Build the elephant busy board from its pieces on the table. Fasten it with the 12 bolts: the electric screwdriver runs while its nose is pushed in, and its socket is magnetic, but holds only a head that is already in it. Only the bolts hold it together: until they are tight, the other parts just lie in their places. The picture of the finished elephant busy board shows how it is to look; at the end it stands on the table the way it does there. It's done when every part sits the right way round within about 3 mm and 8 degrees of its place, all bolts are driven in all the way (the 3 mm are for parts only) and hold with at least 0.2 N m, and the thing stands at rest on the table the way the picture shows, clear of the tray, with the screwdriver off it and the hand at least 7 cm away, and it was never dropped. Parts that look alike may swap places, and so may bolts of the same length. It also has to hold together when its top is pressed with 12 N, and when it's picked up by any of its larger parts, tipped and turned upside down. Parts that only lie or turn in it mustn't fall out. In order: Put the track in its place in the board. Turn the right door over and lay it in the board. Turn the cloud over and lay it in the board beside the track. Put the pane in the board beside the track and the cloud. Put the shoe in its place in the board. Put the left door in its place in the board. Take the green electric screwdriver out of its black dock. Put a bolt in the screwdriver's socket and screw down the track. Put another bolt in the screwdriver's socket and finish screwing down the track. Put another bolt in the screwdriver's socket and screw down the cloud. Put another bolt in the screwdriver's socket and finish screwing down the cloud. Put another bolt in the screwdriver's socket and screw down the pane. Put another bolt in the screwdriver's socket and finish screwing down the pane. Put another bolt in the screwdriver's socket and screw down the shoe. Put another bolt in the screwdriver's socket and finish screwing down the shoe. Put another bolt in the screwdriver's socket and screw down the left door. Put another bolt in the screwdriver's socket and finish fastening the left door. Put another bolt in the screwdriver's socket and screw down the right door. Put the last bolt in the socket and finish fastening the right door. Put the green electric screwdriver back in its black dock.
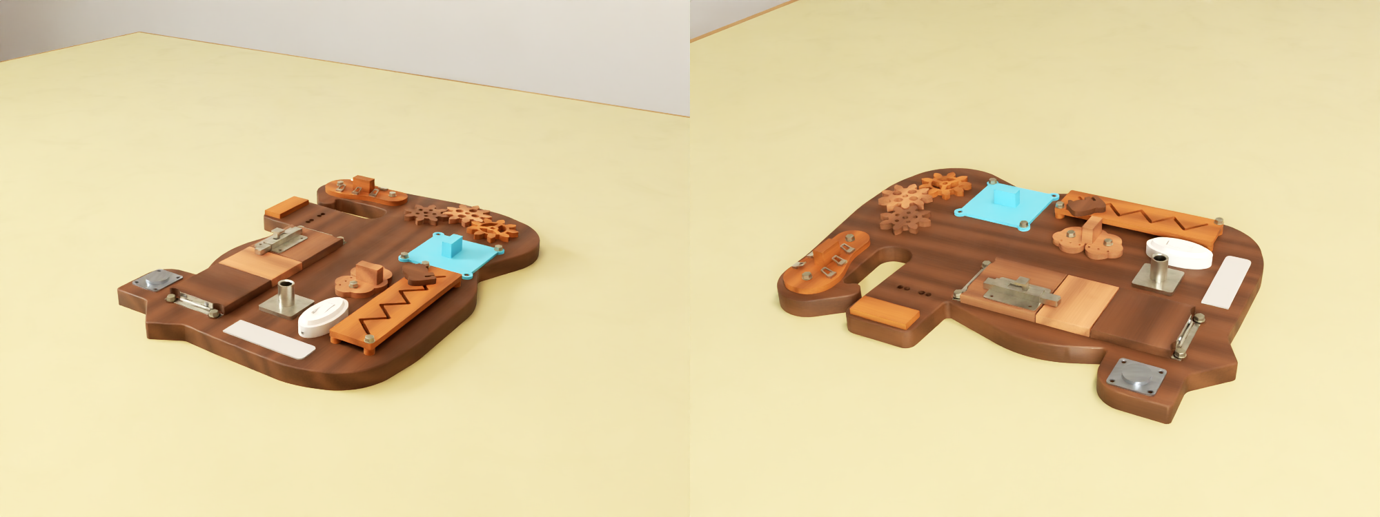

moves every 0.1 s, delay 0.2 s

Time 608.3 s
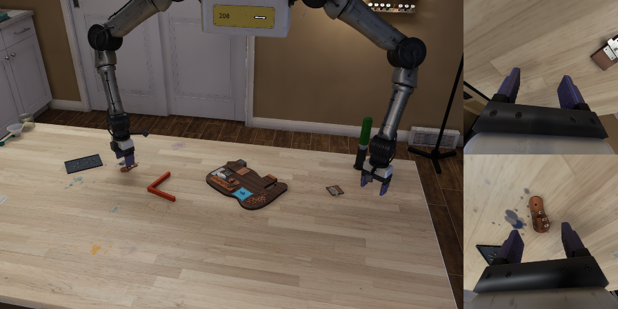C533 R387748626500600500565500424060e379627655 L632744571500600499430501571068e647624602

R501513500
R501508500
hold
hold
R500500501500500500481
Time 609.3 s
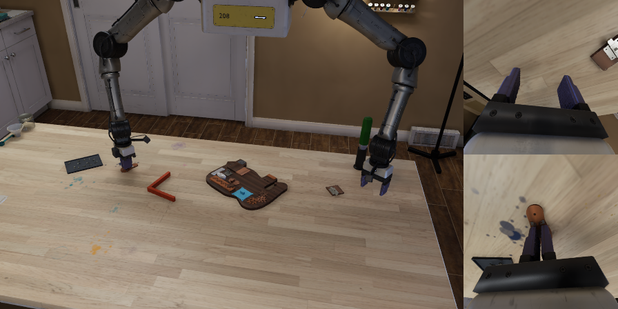C533 R387755626500600500563500422007e382632654 L632744571500600499430501571068e647624602

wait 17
R501496499
R501491499
R501485499500499500500e490487501
R503481499500497500500
R512480497500491500500
R522483497500485499500
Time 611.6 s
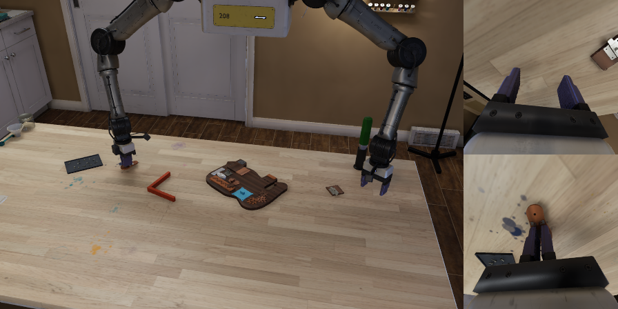C533 R388749625500600500564500423007e379627655 L632744571500600499430501571068e647624602

R532488493500477499500
R538493489500471500500
R546498486500467500500
R550500485500465500500
R550500486499465500500
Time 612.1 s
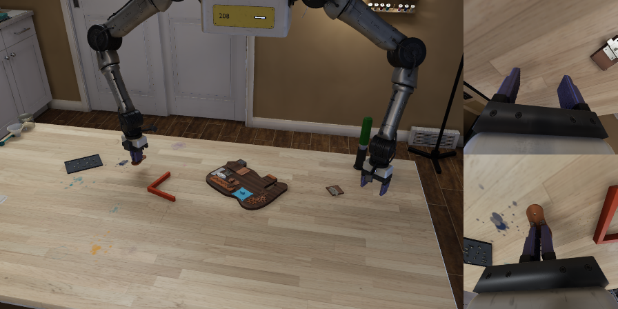C533 R405743621500600501591500458007e379627654 L632744571500600499430501571068e647624602

R549499487499466500500
R550498488500465500500e512518480
R550498488500465500500
R549498488500465499500
R549499490500465499500
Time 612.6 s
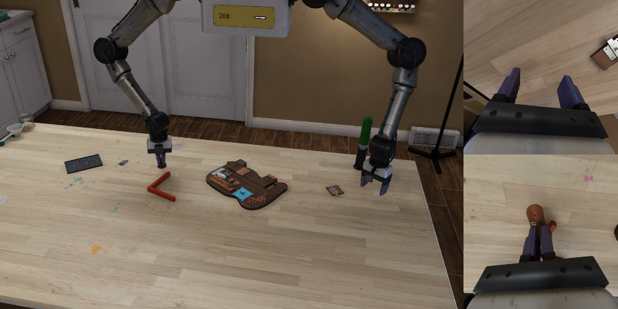C533 R432743614500600500598500521007e385637645 L632744571500600499430501571068e647624602

R549500488500465500500
R549501486500465500500
R549500486500466500500
R548500487500466500500e527517466
R550500486499465500500
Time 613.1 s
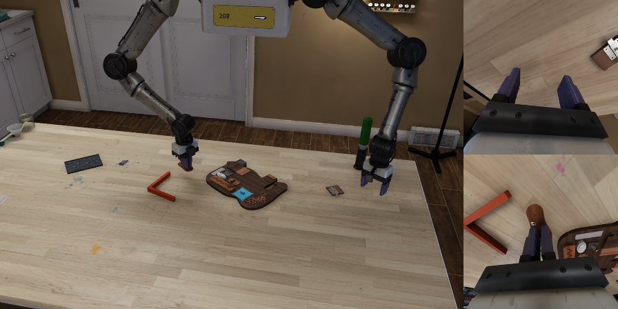C533 R458743608501600500566499575007e397648632 L632744571500600499430501571068e647624602

R551500484499465500500
R550500487500465500500
R549499489500465500500
R548499489500465500500e539507463
R548500488500465500500
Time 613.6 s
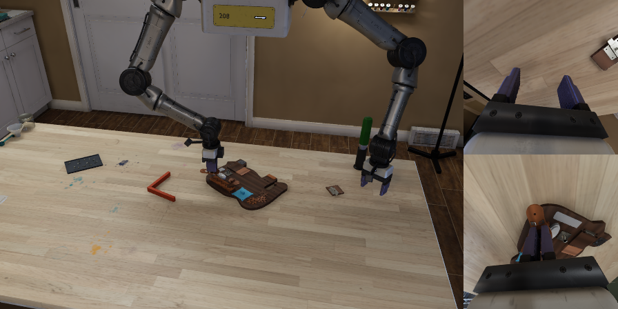C533 R484743601501600500507500600007e415655614 L632744571500600499430501571068e647624602

R548501488500465500500
R547500490500466500500
R543500491500469500500
R536499492500474500500
R526499494500481500500
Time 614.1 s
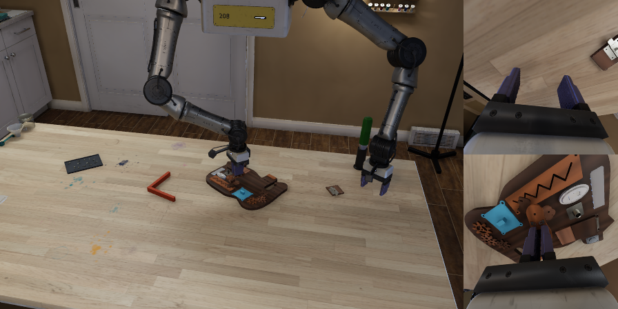C533 R509743596500600500447500585007e438656598 L632744571500600499430501571068e647624602

R516499496500488500500
R507500498500494499500
hold
hold
hold
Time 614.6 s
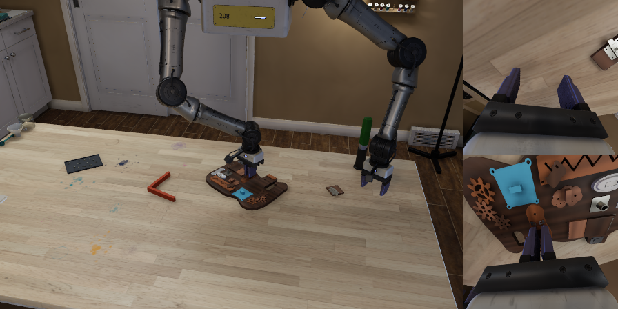C533 R517743594501600500431501572007e446655594 L632744571500600499430501571068e647624602

hold
hold
B500507500
B500521500
B500537500
B500548500
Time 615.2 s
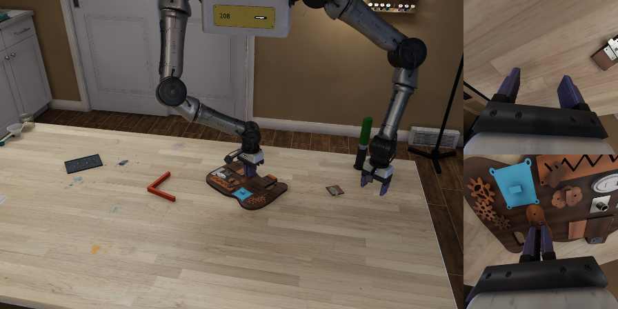C533 R519743593501600500431501572007e449655593 L634745571500600499430501571068e650624601

B500553500
R500500500500500501500 B500550500
B500540500
B500524500
hold
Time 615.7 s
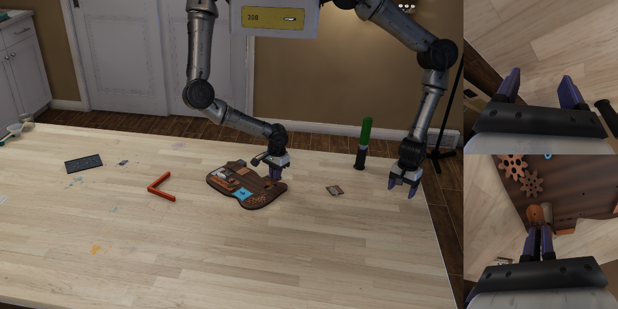C533 R546743588501600500431501572007e474655588 L660744565500600499430501571068e675624596

hold
hold
hold
hold
hold
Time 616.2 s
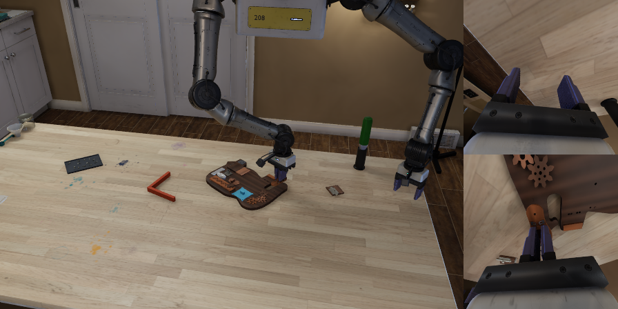C533 R547743588500600500431500572007e475655588 L661744565500600499430501571068e677624596

hold
hold
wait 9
R500505500
R500512499
R501515499
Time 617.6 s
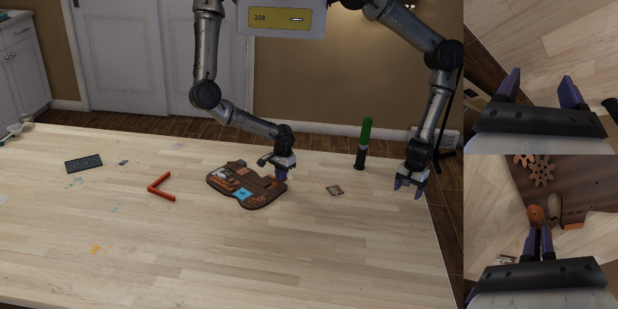C533 R547743588500600500431500572007e476656588 L661744565500600499430501571068e677624596

R501513500
R500511500
R499509500
R500506501
R500505501
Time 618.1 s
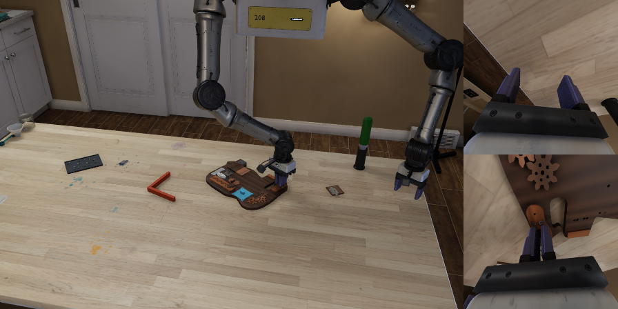C533 R547750587500600500431500572007e479657590 L661744565500600499430501571068e677624596

R500504501
R499503500
R499504500
R499505500
hold
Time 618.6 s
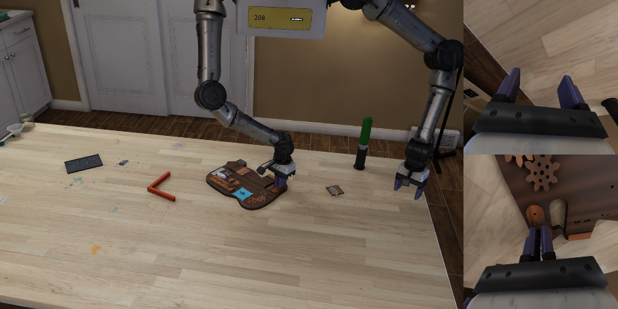C533 R547751588500600500431500572007e480657591 L661744565500600499430501571068e677624596

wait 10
R499504501
R499502500
R499500500
hold
hold
R499501500
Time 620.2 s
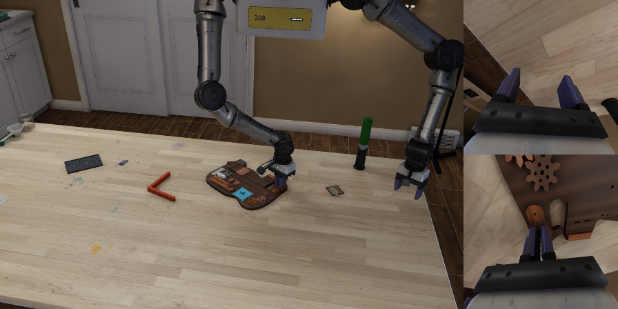C533 R547751588500600500431500572007e480657591 L661744565500600499430501571068e677624596

R499502501
R499503500
R500503500
hold
hold
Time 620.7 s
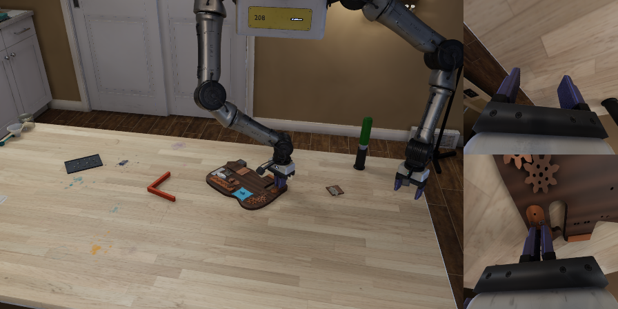C533 R546751588500600500431500572007e480657591 L661744565500600499430501571068e677623596

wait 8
R500502500
hold
R500501500500500500516
hold
hold
hold
hold
hold
R500499500
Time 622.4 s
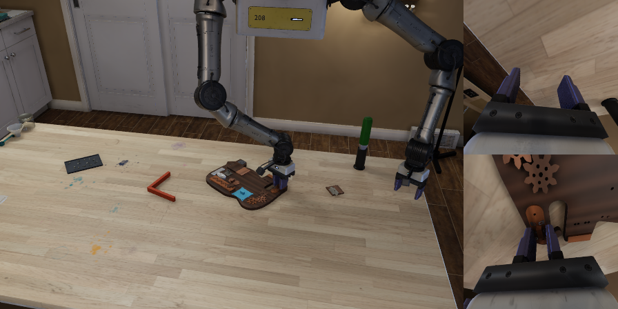C533 R546752588500600500431500572023e480658591 L661744565500600499430501571068e677624596

R500495500
R500491499
R500486499
R500484500500500500540
R500486501500500500540
R500490500500500500540
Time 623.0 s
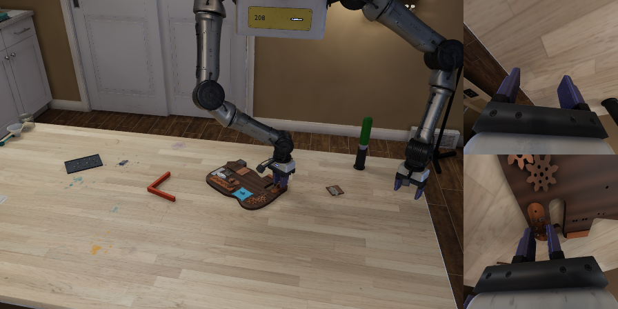C533 R547747588500600500431500572023e477656589 L661744565500600499430501571068e677624596

R500495500500500500540
R500498500500500500540
R500500500500500500540
R500500500500500500539
hold
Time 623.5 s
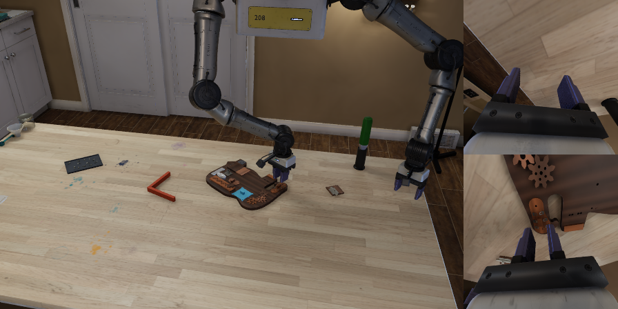C533 R546743588500600500431501572033e475656589 L661744565500600499430501571068e677624596

hold
hold
hold
hold
hold
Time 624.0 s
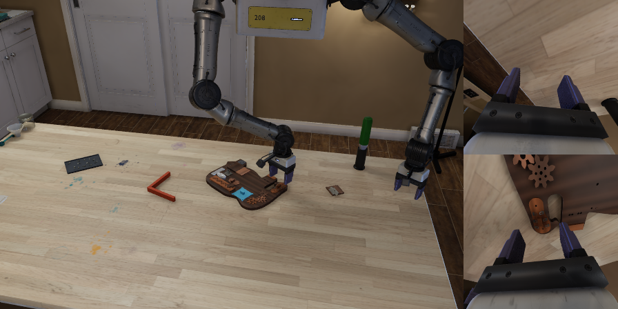C533 R546743588500600500431501572063e475656589 L661744565500600499430501571068e677624596

hold
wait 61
R500499500 L500498500
R500496501 L500495501
R498490501 L498491501500499500500
R494484501 L493488502500496500500
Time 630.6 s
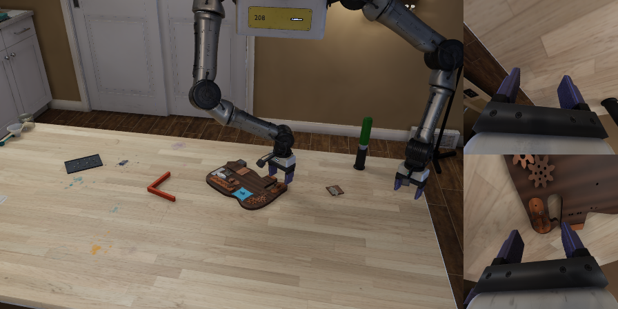C533 R546743588500600500431501572068e475656588 L661743565500600499430501571068e677623596

R486480500 L484488504500493500500
R475478500e471489491 L474489508500488500500
R465478501 L464492510500483500500
R458479500 L455498511500479500500
R455479501 L451503512500477501500
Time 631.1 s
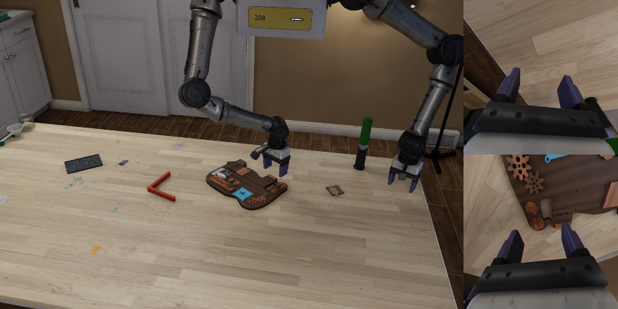C533 R537732588501600499431501572068e462651585 L651737568500600499418501558068e679621600

R453478502 L451504514500476501500
R454478502 L452504514501476500500
R454478503 L452505514501476500500
R453478503 L452506513500476500500
R453477504 L452505514500476500500
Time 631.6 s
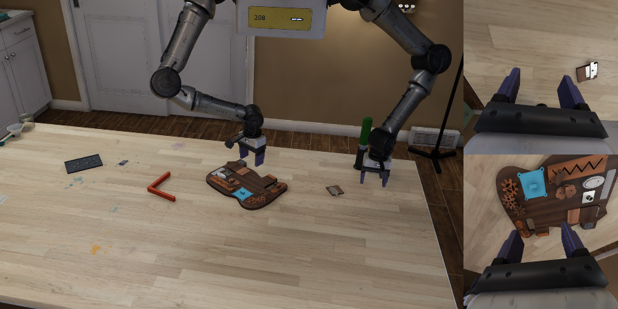C533 R513721589501600500431501572068e438641586 L626739575500600500402500518068e670635611

R453477504501500501500e458469510 L453504513500477500500
R453478502 L457506513500478500500
R453479499 L464508511500482500500
R454480501 L473511510500487500500
R455479501 L483511506500491500500
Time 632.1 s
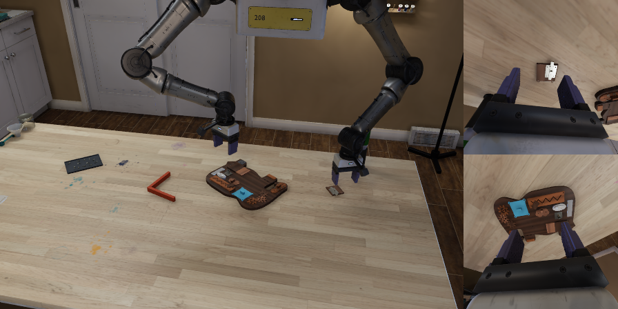C533 R488709590500600500431500572068e416624593 L603742581500600500402500478068e654648624

R456478502 L493510503
R455478502 L498506500
R454480503 L501503500
R456482504
R460483503
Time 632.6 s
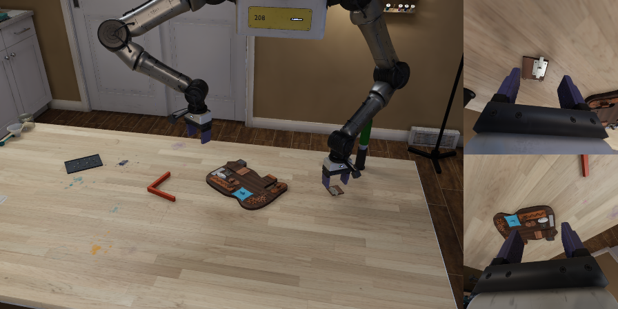C533 R464697591500600500431500572068e399605608 L598747583500600500405500470068e648652626

R468486502 L500500500
R478490501
R487495501
R494498500
hold
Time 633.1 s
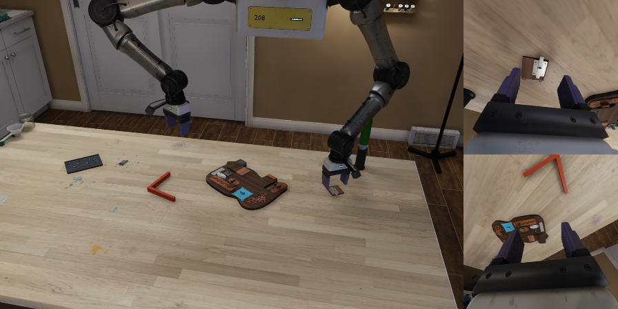C533 R449691592500600501431500572068e393593622 L598747583500600500404500470068e648652626

hold
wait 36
L500501500500500500460
L501505500500500500460
L501509500501500500460
L501512499
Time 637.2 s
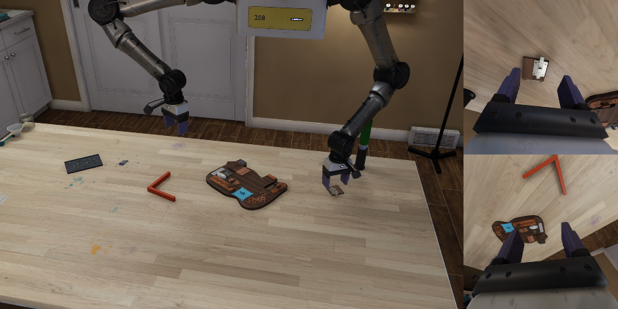C533 R449691592500600501431499572068e393593622 L598748583500600500404500470067e648652626

L501514498501500500461e495505492
L500513499
L500511500
L500507501
L500504500
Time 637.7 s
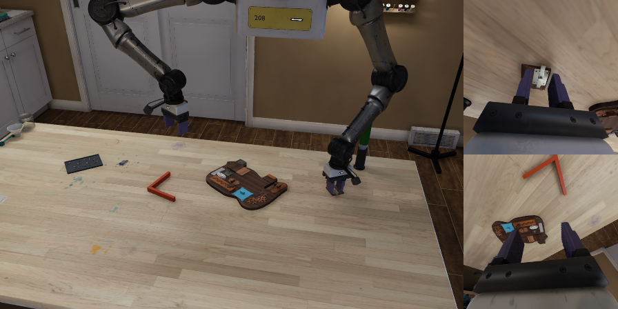C533 R449691592500600501431499572068e393593622 L599754583500600502404501470028e645654623

hold
hold
L500500500500500500481
hold
hold
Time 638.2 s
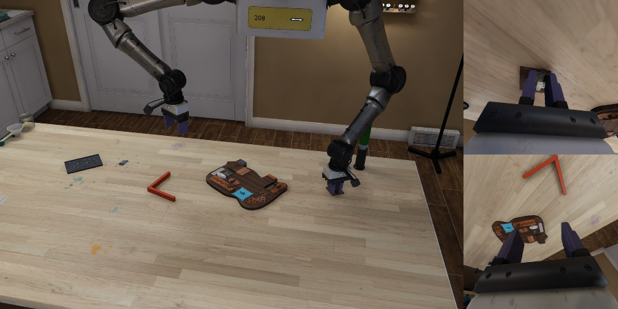C533 R449691592500600501431499572068e393593622 L599755583500600502404501470010e644655623

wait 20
L500499500
L500496500
L500492500
L500486501500501500500
R500501500 L497482501500503500500
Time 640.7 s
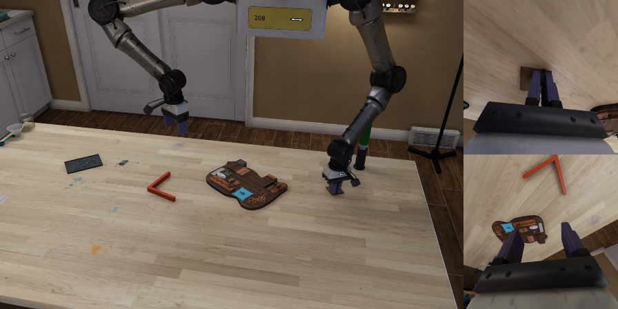C533 R449691592500600501431499572068e393593622 L599754583500600501404501470007e645654623

L492481503500508500500
L486482505500514500500
L479488509500522500500
L472494512500528500500
L466497513500531501500
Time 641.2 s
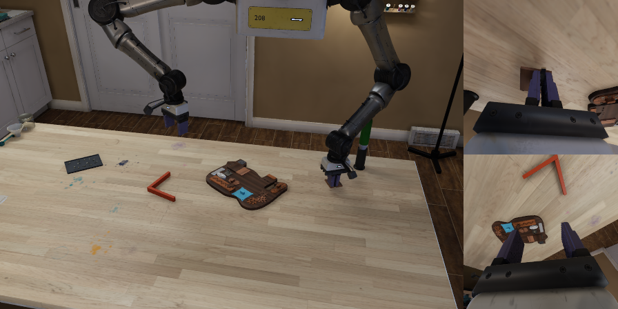C533 R449691592500600501431499572068e393593622 L594745584501600501401501485007e648652623

L463497512501533501500
L464497511500534501500e486510481
L465498511500534500500
L466500511500533500500
L466500511500533501500
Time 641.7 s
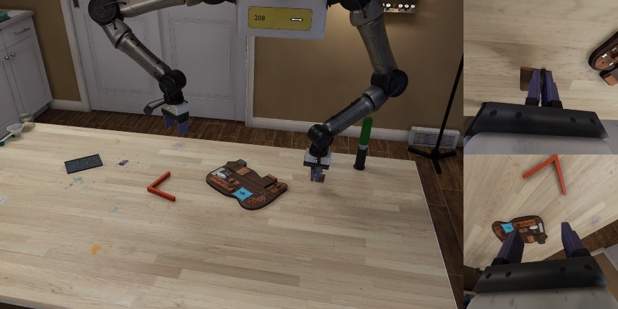C533 R449691592500600501431499572068e393593622 L576743591500600501410500543007e642657615

L465499511500534501500
L466498512500534500500
L465499512500534500500
L465500512500534500500
L464499512500534500500e470507480
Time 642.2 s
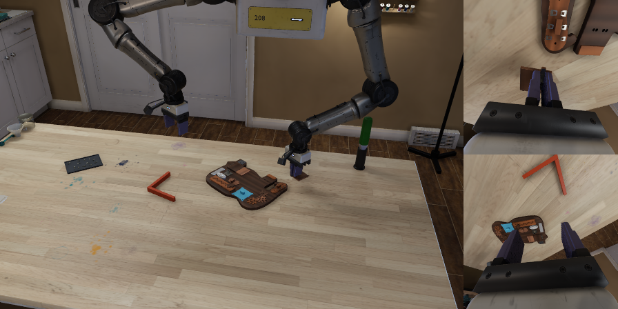C533 R449691592500600501431499572068e393593622 L558743597500600500452500588007e630662607

L462498513500533500500
L463498512500533501500
L465499512501534500500
R500500500 L467499511500534500500
L466498511500533500500
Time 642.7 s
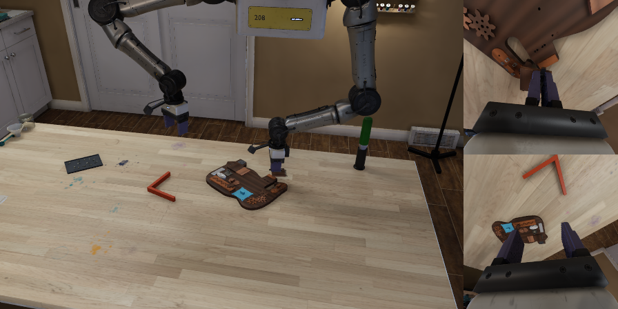C533 R449691592500600501431499572068e393593622 L539743603500600500512500599007e613666597

L468501511500531500500
L471505510500529500500
L476508508500522500500
L483508505500515500500
L490508503501508500500
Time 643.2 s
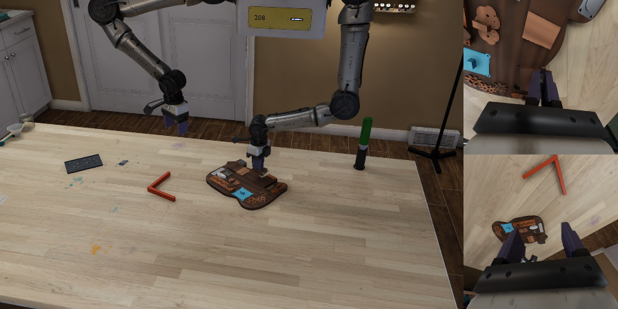C533 R448691592500600501431499572068e393593622 L522744609500600499564501577007e594666593

L496507501501504501500
L499504500
L500501500500500500500
hold
hold
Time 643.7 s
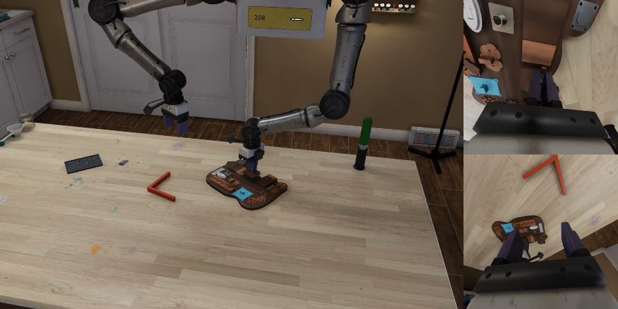C533 R449691592500600501431499572068e393593622 L518747609499600500572500569007e590665593

L500500500
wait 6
L500501500499500500500
L499505500
L499508500
L500508499
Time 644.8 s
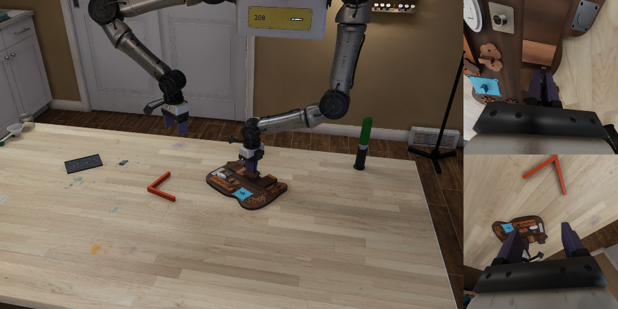C533 R449691592500600501431499572068e393593622 L518748609500600499572501569007e590665593

L500507499
L500505500
L499504502
L500503501
L500502500
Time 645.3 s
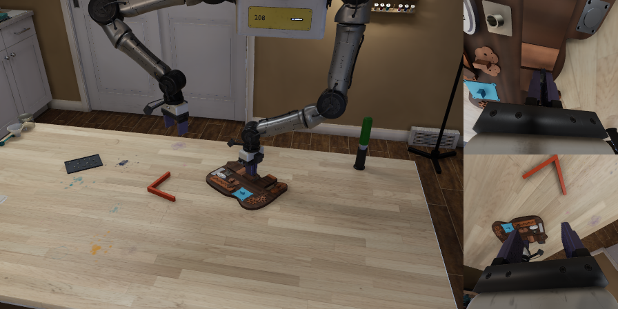C533 R448691592500600501431499572068e393593622 L518751609500600499572501569007e588665594

L500502500
L500503500
hold
hold
hold
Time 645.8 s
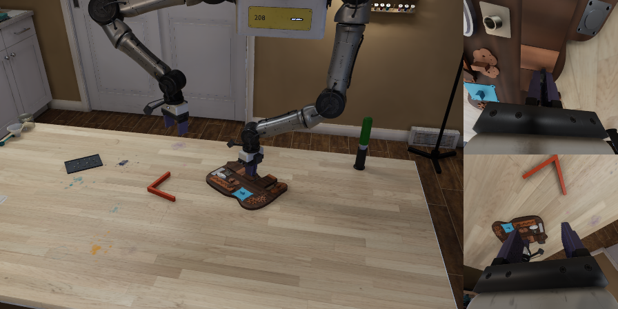C533 R449691592500600501431499572068e393593622 L518752609501600498572501569007e587665595

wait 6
L500502500
hold
L500501500500500501515
hold
hold
hold
hold
hold
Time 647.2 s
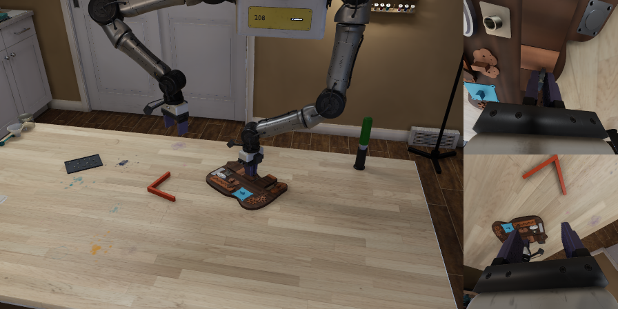C533 R448691592500600501431499572068e393593622 L518752610500600498572501569021e587666595

L500499500
L500496500
L501492500
L501488500
L502485500500500500540
L501485500500500500540e506499492
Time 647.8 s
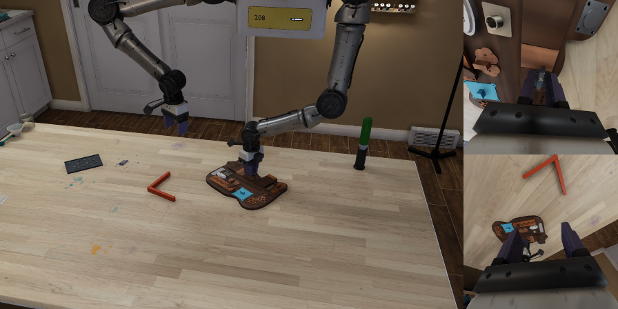C533 R448691592500600501431499572068e393593622 L518750610500600498572501569022e589666594

L501487500500500500540
L500493499500500500540
L500498500500500499539
L500500500
hold
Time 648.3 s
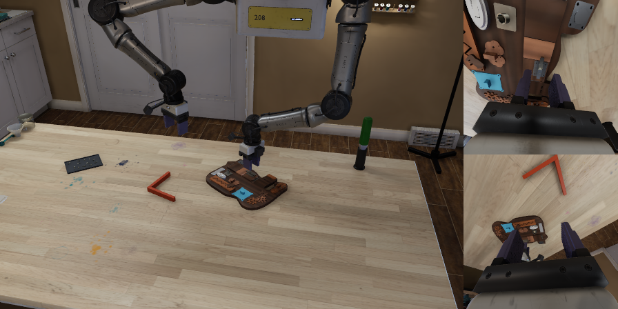C533 R449691592500600501431499572068e393593622 L518744610500600498572501569043e591665591

hold
hold
hold
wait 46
L500497500
L500493500
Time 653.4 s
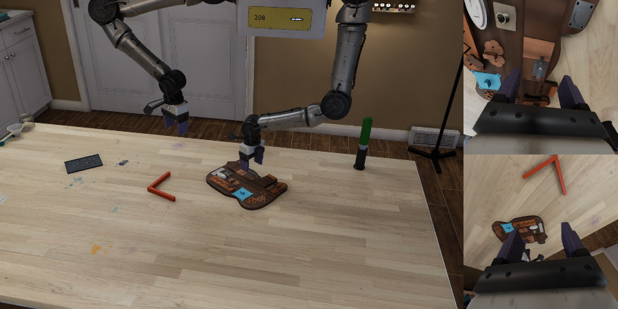C533 R449691592500600501431499572068e393593622 L518744610500600498572501569068e591665591

L504487500
L510482501500500500504
L518477501
L526474502
L535475502
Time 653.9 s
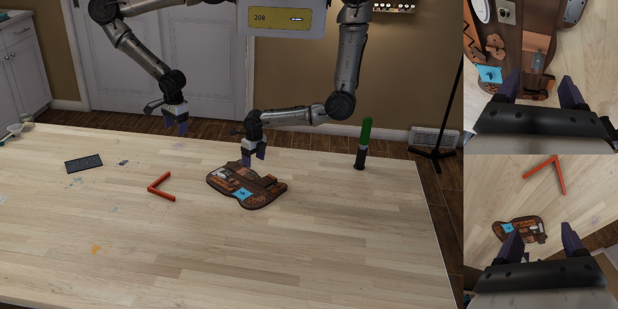C533 R448691592500600501431499572068e393593622 L522736610500600498572501569068e598665589

L543477503501500500500
L546477504
L546476504
L544475504
L543475502
